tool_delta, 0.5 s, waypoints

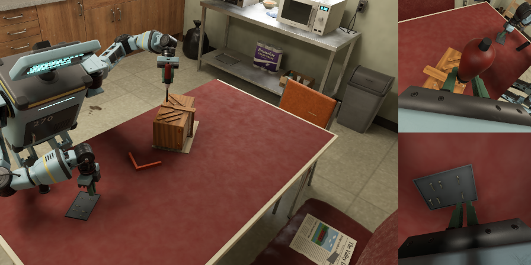R -366 1118 1047, 5 100 -1, 17 0 99, 10. L -91 841 1587, 5 70 -72, -100 0 -7, 33. Base. Camera 1174, 5 59 81, 100 -8 0

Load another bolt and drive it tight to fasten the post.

R505497522501506514500 L500500499500499499490 B500500500
